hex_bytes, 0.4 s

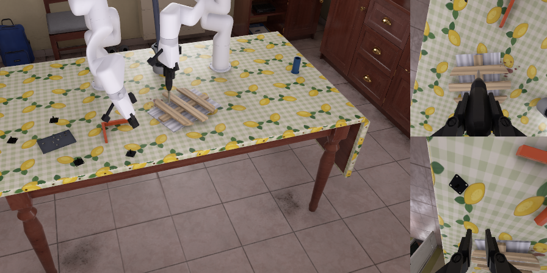R -284 1086 1360, 31 95 1, -52 16 84, 22. L -136 952 1544, -3 100 -3, -65 0 76, 31. Camera 1961, 2 65 76, 100 -3 0

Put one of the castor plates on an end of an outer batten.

9DA5E78AC64BA3C5C8C107C380092680C7CF7FDFFF
